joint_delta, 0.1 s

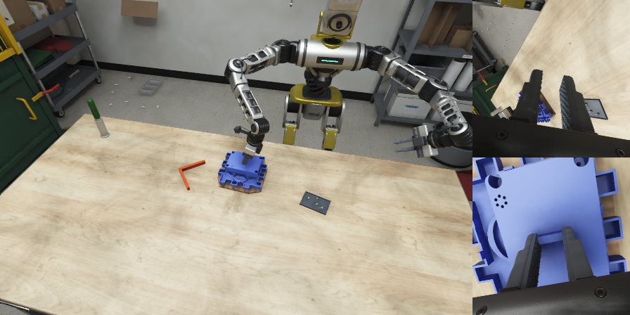R joints 93 43 -117 81 -96 76 137, 504 -328 79, -1 -27 -96, -99 11 -2, 25. L joints 86 40 -78 47 -58 114 134, 493 271 245, -41 -56 -72, 74 25 -62, 21. Torso joints 397. Base. Camera 1384 -214 983, -69 -12 -71, -17 99 0

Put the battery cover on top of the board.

R500500500500500500500475 B500500500
